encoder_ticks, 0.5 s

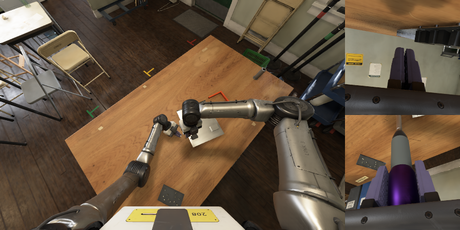R joints 72 30 -97 117 83 -90 66, 351 -92 292, -27 -11 -96, 37 -93 0, 36. L joints 13 -9 -13 63 48 -96 70, 380 -43 72, -43 -71 -56, 85 -53 2, 2. Torso joints 519. Base. Head 0 69. Camera 216 0 882, 36 0 -93, 0 -100 0
2866,2389,945,3379,2998,1029,2802,36,2198,1943,1904,2767,2590,955,2849,2,519,0,0,2048,2049,2830

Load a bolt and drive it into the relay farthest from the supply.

2864,2388,945,3376,2996,1029,2800,1,2194,1944,1856,2757,2621,1003,2883,0,521,0,0,2048,2050,2830
